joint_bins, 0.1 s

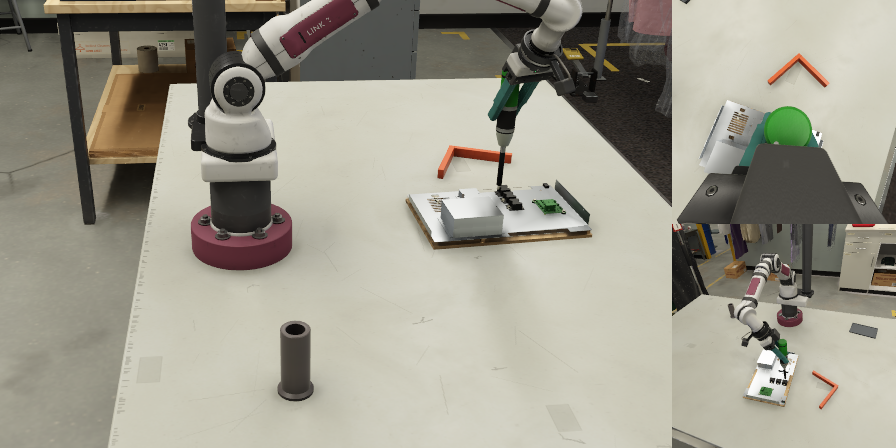R joints -3 50 61 1 95 -142, 481 146 937, -16 47 -87, 95 33 0, 33. Camera 1 -1324 1496, 11 88 -47, 99 -11 2

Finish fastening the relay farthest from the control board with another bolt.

128 129 129 129 126 128 76
